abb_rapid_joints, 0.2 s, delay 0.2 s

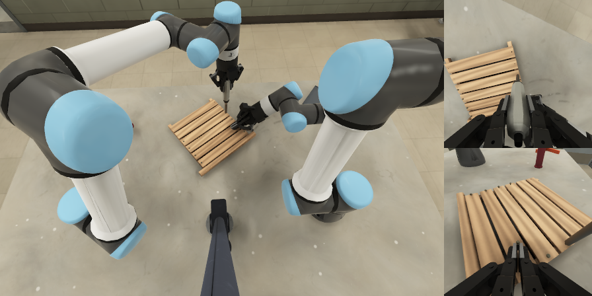R joints 1 15 140 147 40 81, 410 -94 53, -10 76 -64, 99 13 0, 2. L joints 35 21 85 106 90 57, 497 -53 213, 0 -1 -100, 38 -93 1, 27. Camera -97 -3 844, 45 -2 -89, -5 -100 0
T_ROB_R: MoveAbsJ [1.5,14.8,139.6,147.2,40.4,80.7], vmax, fine, tool0;
T_ROB_R: g_MoveTo 2.0;
T_ROB_L: MoveAbsJ [35.1,20.9,85.1,106.4,89.7,57.4], vmax, fine, tool0;
T_ROB_L: g_MoveTo 26.6;

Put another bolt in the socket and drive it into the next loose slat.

T_ROB_R: MoveAbsJ [1.5,15.6,139.7,148.2,40.4,80.8], vmax, fine, tool0;
T_ROB_R: g_MoveTo 0.2;
T_ROB_L: MoveAbsJ [35.1,21.2,85.3,106.7,89.7,57.4], vmax, fine, tool0;
T_ROB_L: g_MoveTo 16.8;
